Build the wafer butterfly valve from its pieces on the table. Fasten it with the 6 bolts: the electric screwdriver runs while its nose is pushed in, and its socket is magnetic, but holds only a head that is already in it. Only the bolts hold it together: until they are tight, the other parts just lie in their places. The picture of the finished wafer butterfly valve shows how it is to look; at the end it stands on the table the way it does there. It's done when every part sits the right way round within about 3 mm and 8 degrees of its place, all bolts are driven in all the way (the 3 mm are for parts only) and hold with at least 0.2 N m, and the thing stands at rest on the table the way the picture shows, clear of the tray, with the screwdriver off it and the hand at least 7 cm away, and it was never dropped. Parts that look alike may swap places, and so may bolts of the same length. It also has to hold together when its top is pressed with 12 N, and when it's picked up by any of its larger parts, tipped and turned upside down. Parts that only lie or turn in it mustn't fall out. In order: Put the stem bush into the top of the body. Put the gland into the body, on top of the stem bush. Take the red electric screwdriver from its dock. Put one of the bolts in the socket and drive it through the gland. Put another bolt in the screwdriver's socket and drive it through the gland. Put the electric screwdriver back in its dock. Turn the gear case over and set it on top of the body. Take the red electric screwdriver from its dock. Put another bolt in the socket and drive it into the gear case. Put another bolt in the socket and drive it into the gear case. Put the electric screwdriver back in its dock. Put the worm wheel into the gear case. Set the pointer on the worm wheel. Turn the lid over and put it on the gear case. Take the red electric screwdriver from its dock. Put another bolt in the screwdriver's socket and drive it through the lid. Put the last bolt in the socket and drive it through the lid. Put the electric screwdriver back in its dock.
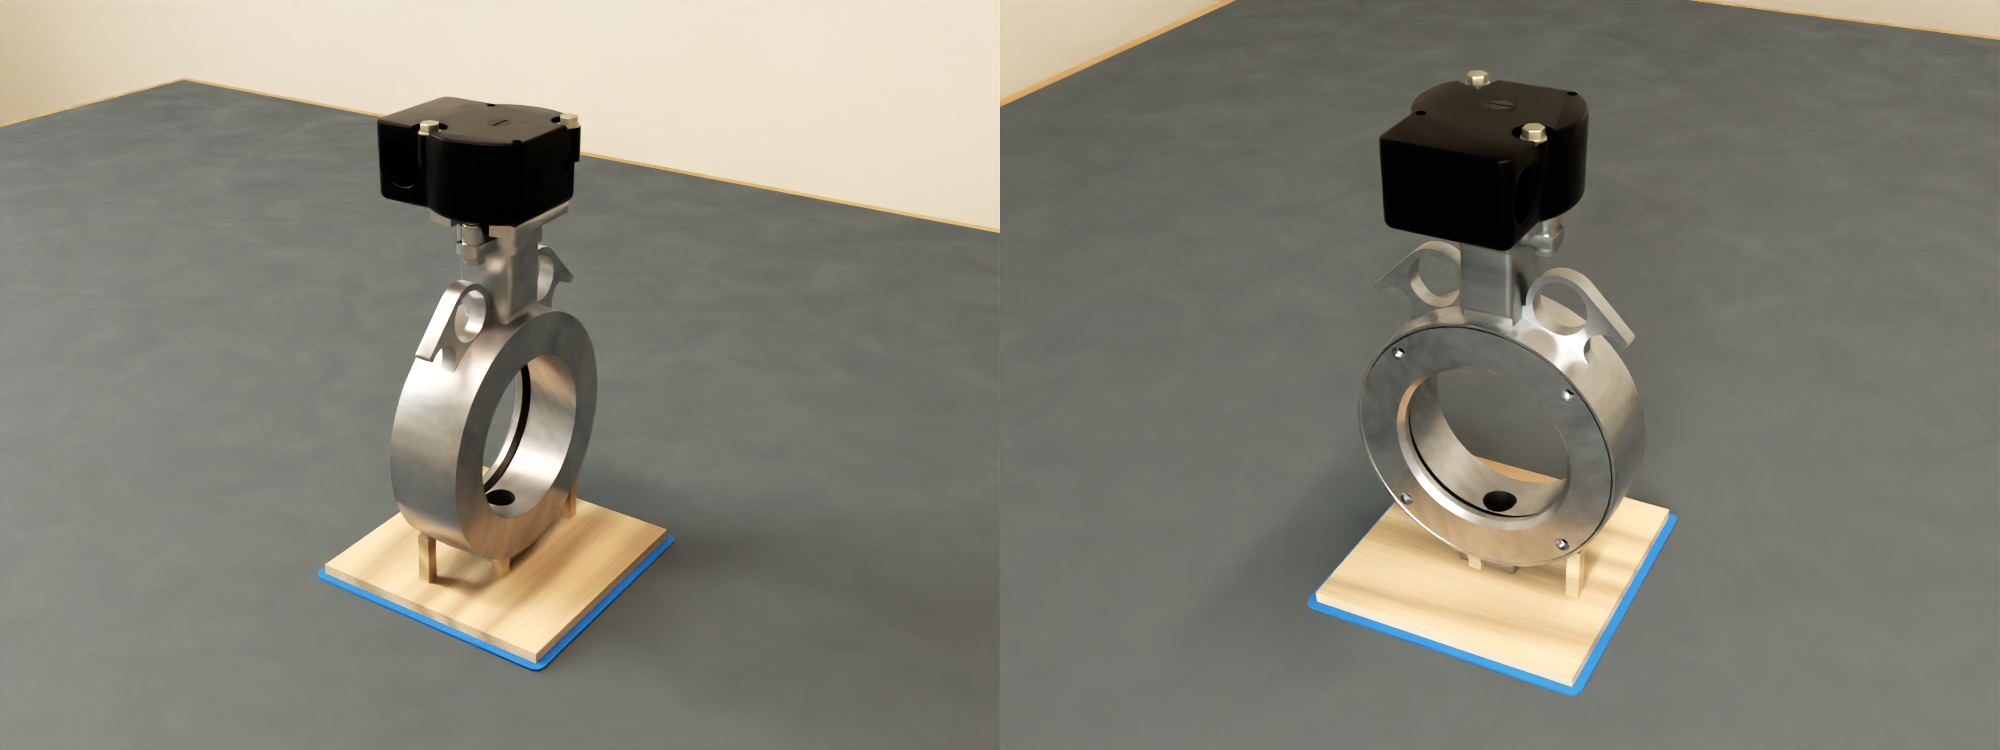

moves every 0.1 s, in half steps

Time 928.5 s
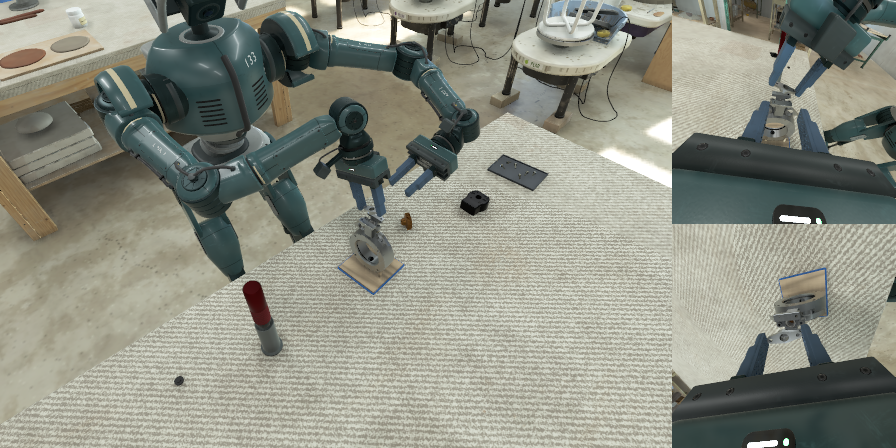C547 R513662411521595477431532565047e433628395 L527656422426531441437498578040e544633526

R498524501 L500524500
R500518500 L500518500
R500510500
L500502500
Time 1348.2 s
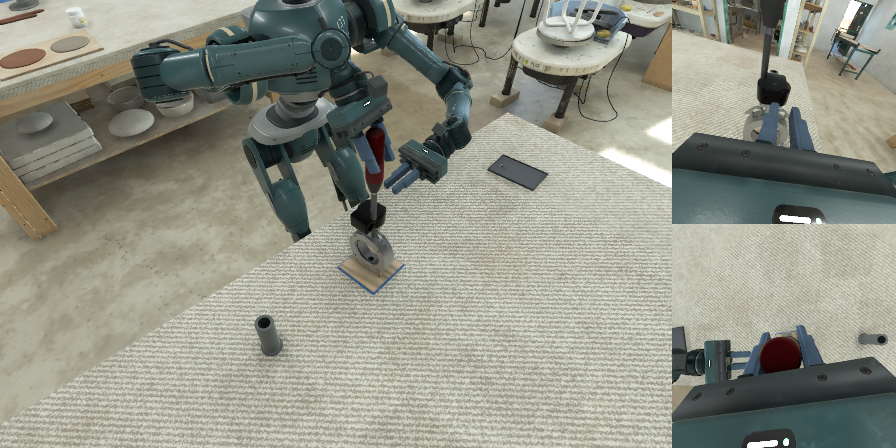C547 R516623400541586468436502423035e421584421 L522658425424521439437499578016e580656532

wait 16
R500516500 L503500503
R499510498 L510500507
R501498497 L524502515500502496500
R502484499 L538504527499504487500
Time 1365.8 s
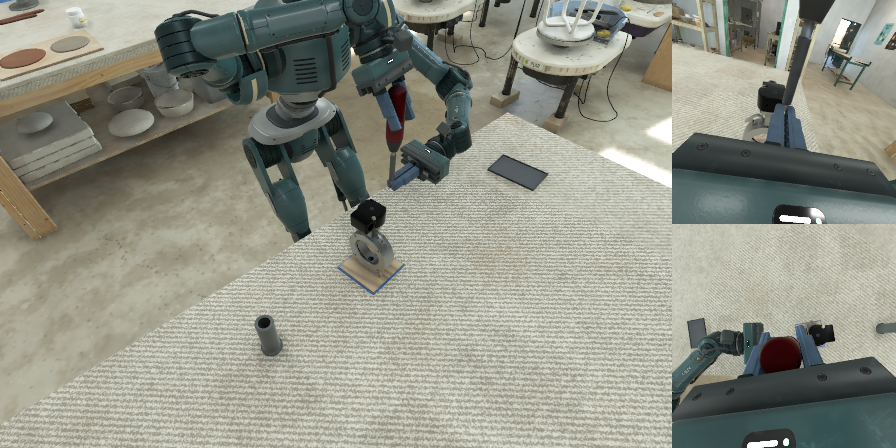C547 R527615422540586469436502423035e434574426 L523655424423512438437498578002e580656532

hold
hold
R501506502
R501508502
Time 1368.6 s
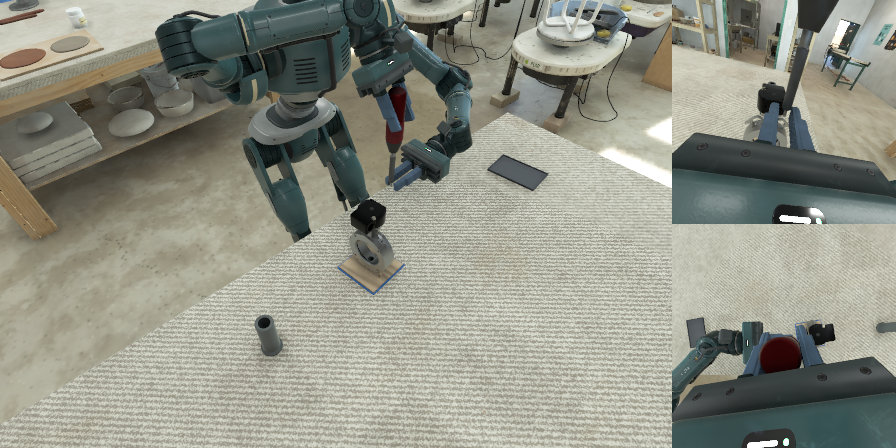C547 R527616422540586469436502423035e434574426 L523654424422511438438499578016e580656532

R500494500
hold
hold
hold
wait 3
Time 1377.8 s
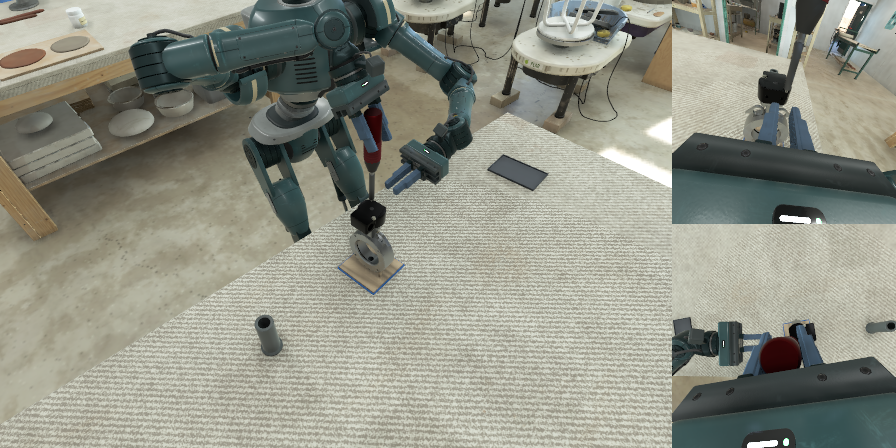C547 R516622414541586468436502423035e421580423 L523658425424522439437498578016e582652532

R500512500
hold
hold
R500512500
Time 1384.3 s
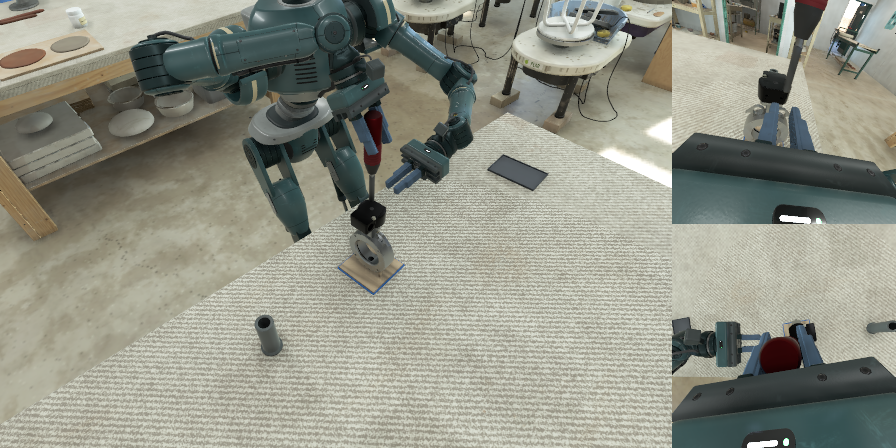C547 R516623414541586468436502423035e421581423 L524658426424522439437498578016e582652532

R500488500 L523494516
R499476498 L531488526
R491460491500502500500 L535478539499500503500
R481450482501506502500 L538470551497500503500
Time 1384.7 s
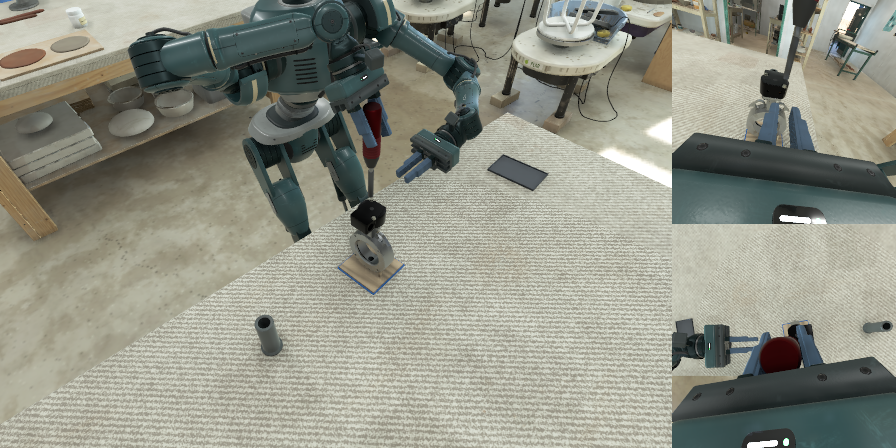C547 R515617412540586468435502424035e421580423 L531654433424521439437498578016e586651539

R464454468502510504500 L540464556497500503500
R451456454502514504500 L542462560497500503500
R443466446503516503500e466498508 L540462561497502503500
R441476441502516504500 L543460562495502504500
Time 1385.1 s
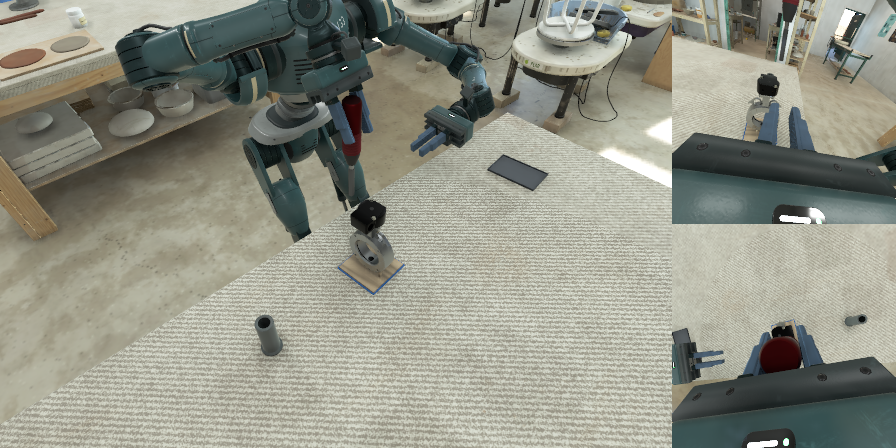C547 R504608402534588467427502431035e416579425 L540646446423517438437498578016e590649552

R439488435502516504500 L544460564495500504500
R439496435501516502500 L544462564495500504500
R437500436501516502500 L542462560
R437500436501516502500e470512502 L541464558497502503500
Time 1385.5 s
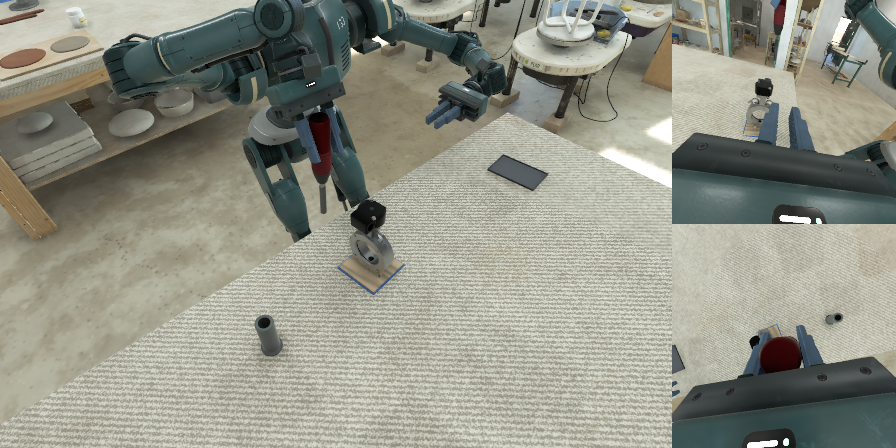C547 R490608388528589464420501440035e409582425 L550637460423514438437499578016e592645567

R436500434501516502500 L539466557496502506500
R437498436500516500500 L534466553496500506500
R436500434500516500500 L526474539
R436500434498516501500 L516484526
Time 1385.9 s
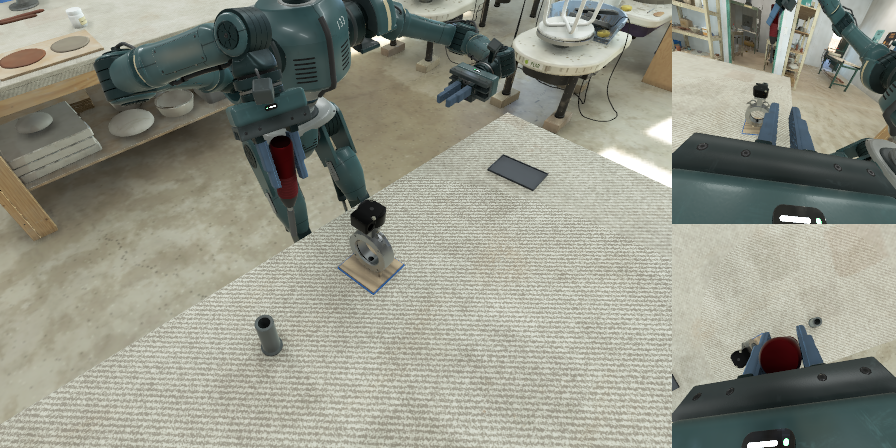C547 R475608373524589461413501451035e403586425 L557631470423510437437499578016e592641577

R439506437498518501500 L508494512
R444514442498518501500e486510502
R452534451497516499500 L500498500
R461554461497516499500
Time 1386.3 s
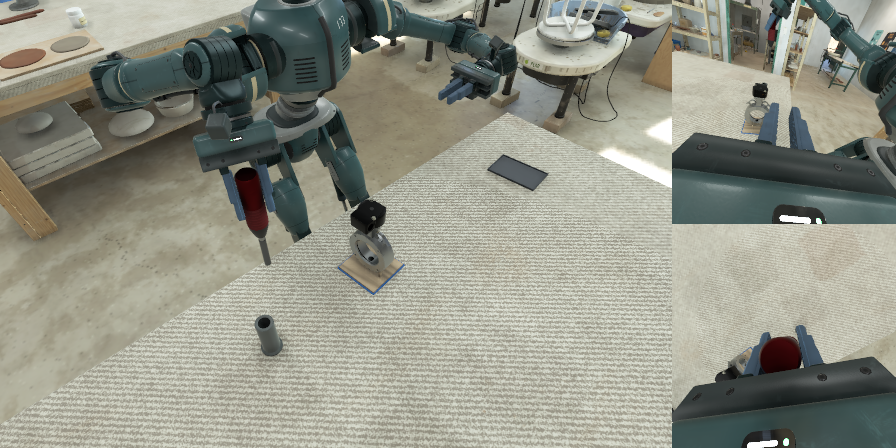C547 R464614361518588457407501462035e399589425 L557630471422510438437498578016e592640579

R468570468497516497500 L500500500
R474574472497514497500
R476576476497514497500
R479570477497514497500
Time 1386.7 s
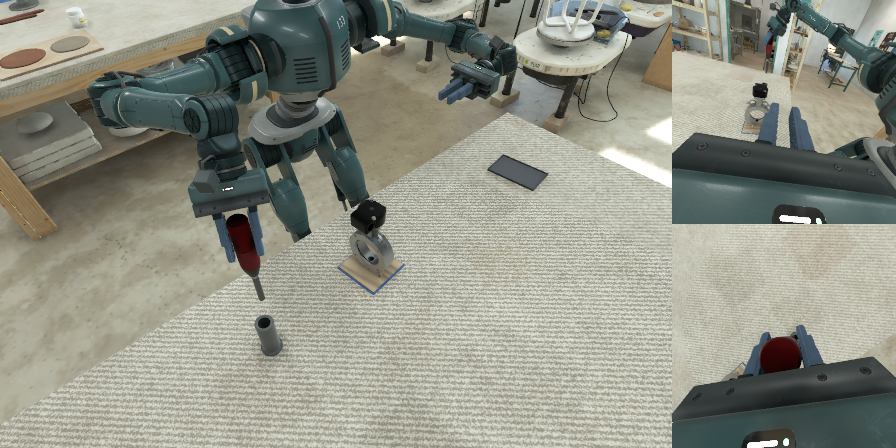C547 R458631354515587452404502473035e394597425 L557630471422510438437499578016e592640579

R484552483497510499500
R490534491497506499500
R497514497e499498503
R499502498500502500500 Le503496501
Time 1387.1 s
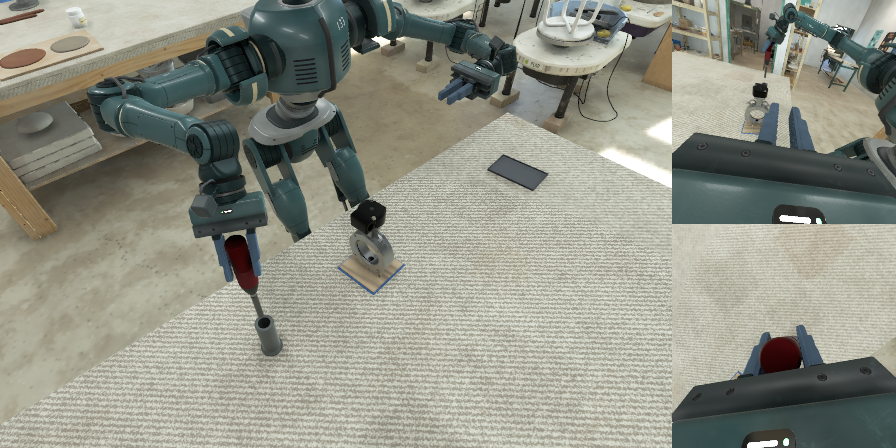C547 R456638352514586450403502477035e393600426 L557630471422510438437498578016e592641578

R500494500
hold
hold
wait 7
R501500502
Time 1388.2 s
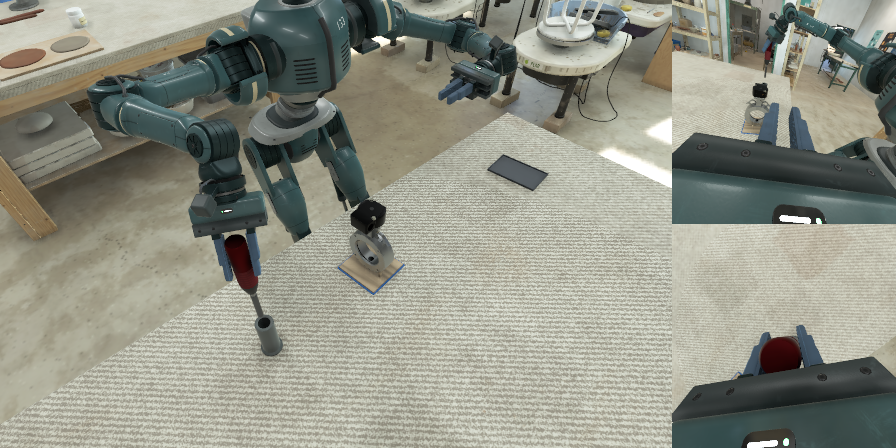C547 R456638352513586450403502478035e393599426 L557630471422510438437498578016e593640579

R500508504
R501518506
R501532506
R501546506
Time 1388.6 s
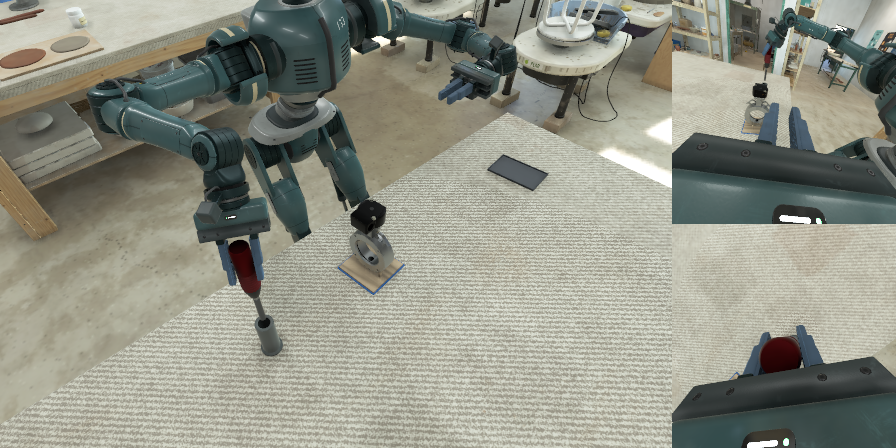C547 R456644353513586450403502478035e392600426 L557630471422510438437499578016e593640579

R498554505
R498552505
R499552503
R499554503
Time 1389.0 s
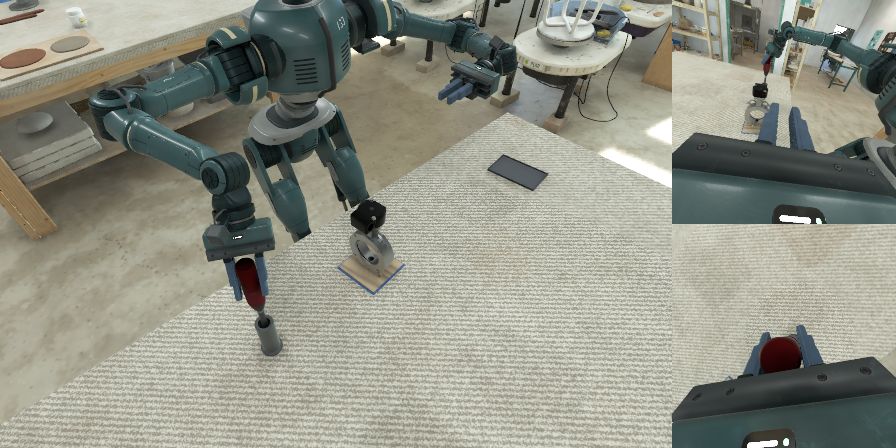C547 R456656353513586450402502478035e391604426 L557630471422510438437499578016e593640579

R499554503
R501550502
R500544500
R500536500
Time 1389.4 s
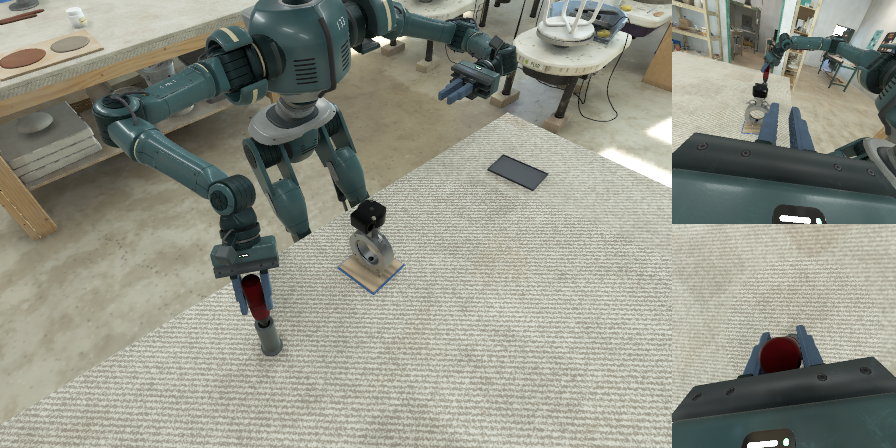C547 R456668354513586450402502478035e391607425 L557630471422510438437498578016e593640579

R500526500
R499518503
R499510503
R501504502
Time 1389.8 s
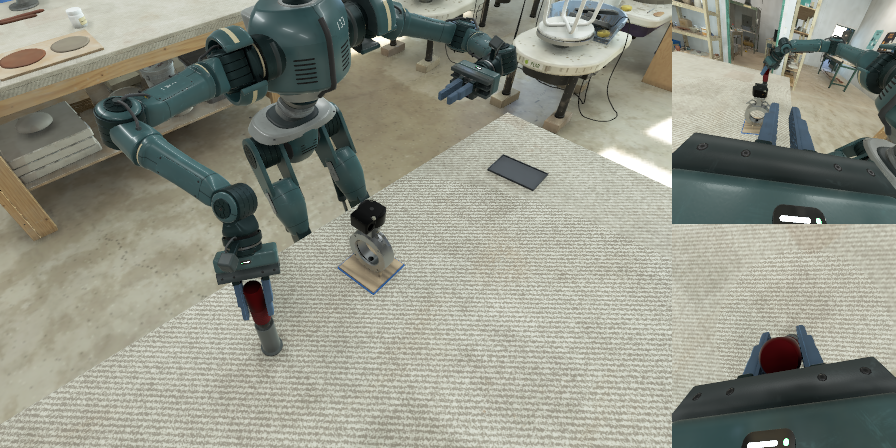C547 R456671353513586450402502478035e392608425 L557630471422510438437499578016e593640579

R501502502
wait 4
R501504502502500499531
hold
hold
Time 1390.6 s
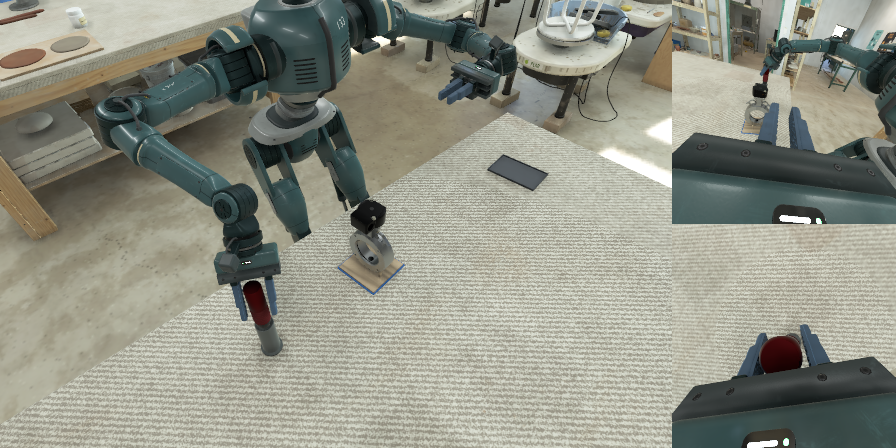C547 R456672354513586450403502478049e392608424 L557630471422510438437499578016e593640579

hold
hold
hold
R499498498
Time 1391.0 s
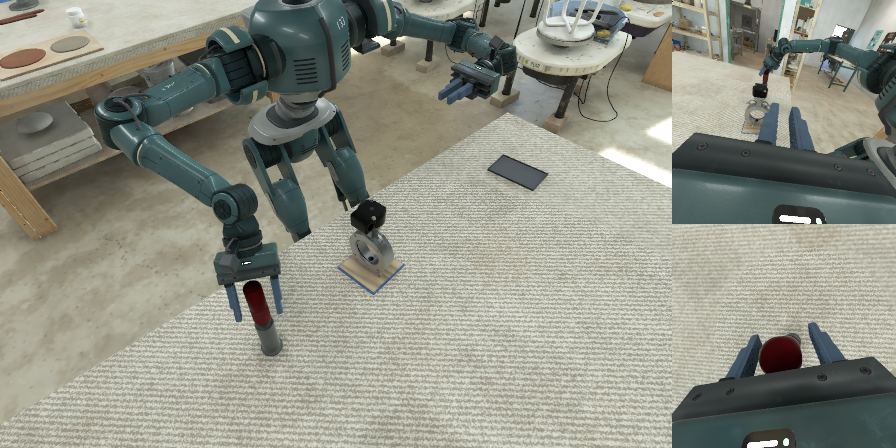C547 R456672354513586450403502478066e392608424 L557630471422510438437499578016e593640579

R498492501
R500482504
R501468506
R501456506
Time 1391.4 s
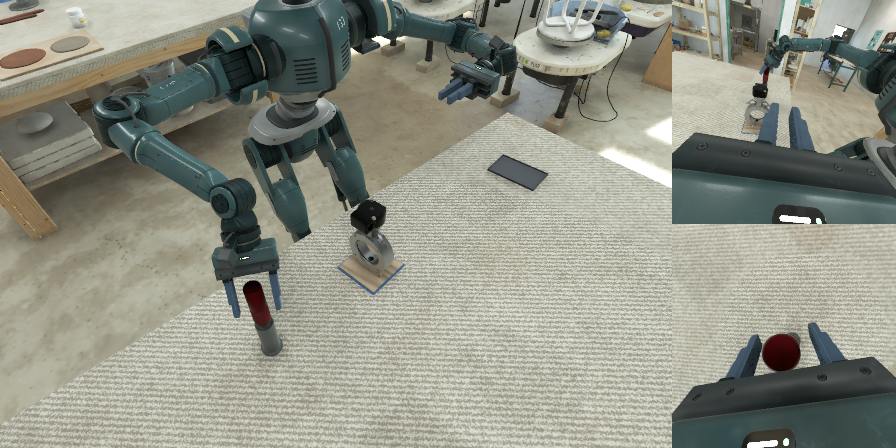C547 R456668354513586450403502478066e391608425 L557630471422510438437499578016e593640579

R499452507e493484505
R497448508
R497448508
R496450511
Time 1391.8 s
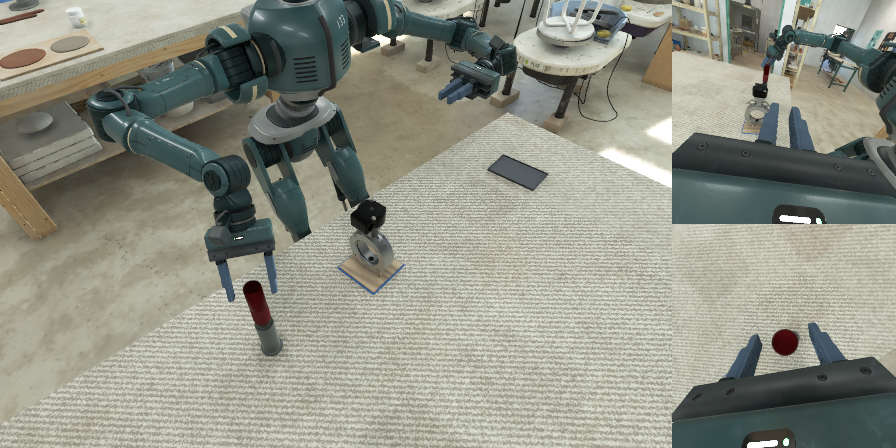C547 R455657356513586450403502478066e389605426 L557630471422510438437499578016e592639579

R493452514
R490456517
R490468513
R492480508
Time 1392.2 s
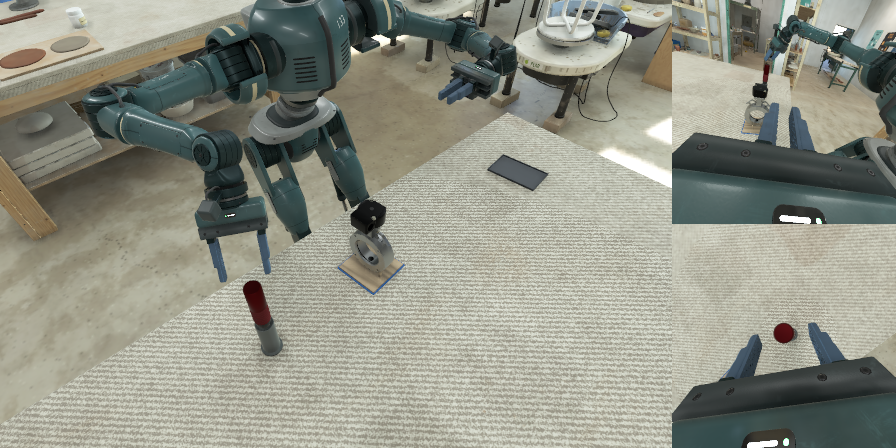C547 R453647359513586450403502478066e386604428 L557630471422510438437499578016e592639579

R497492503
hold
R500500500
hold
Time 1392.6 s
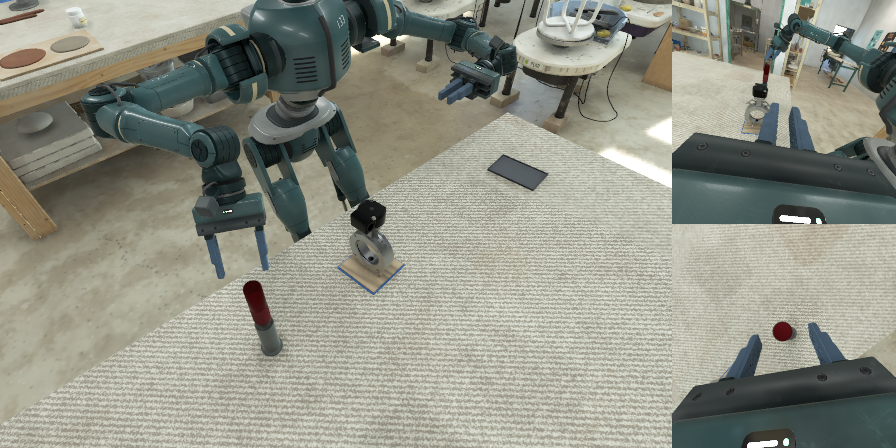C547 R453646360513586451403502478066e386604429 L557630471422510438437499578016e592639579

hold
hold
hold
hold
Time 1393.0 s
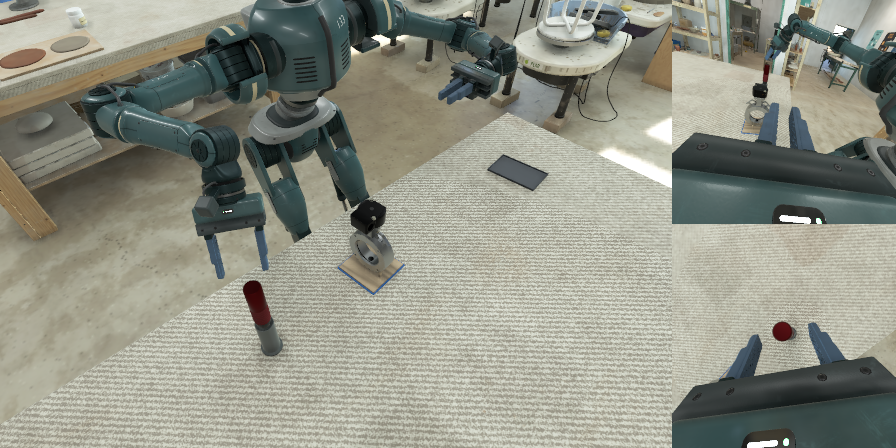C547 R453646360513586451403502478066e386604429 L557630471422510438437499578016e592639579

hold
hold
hold
hold
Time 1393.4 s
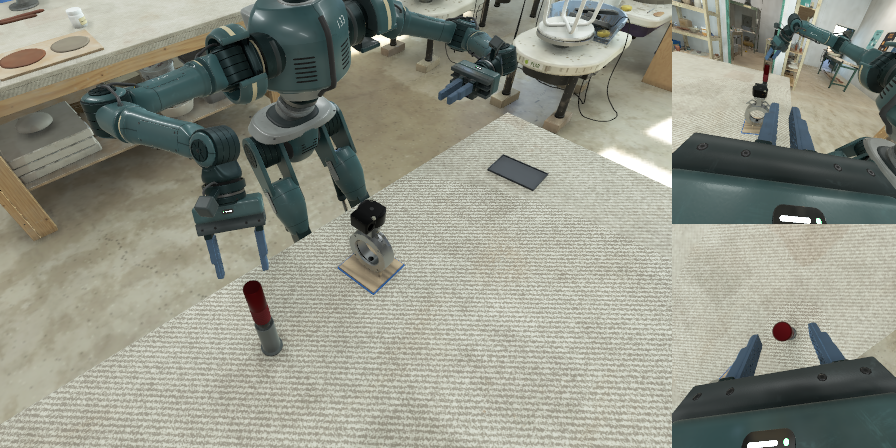C547 R453646360513586451403502478066e386604429 L557630471422510438437499578016e592639579

done
